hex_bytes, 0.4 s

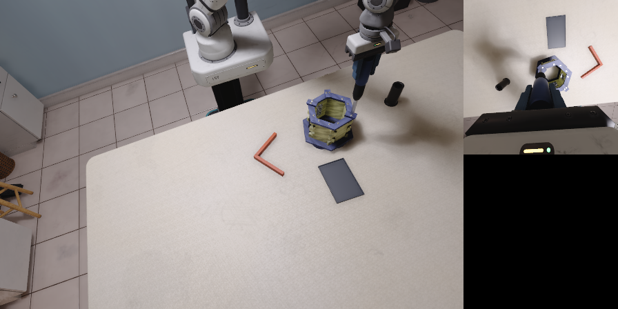R 265 618 602, 1 100 -4, -97 0 -25, 34. Base. Camera 937, -15 85 51, 98 17 0

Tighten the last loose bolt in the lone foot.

8077FF805800800800D22800800800
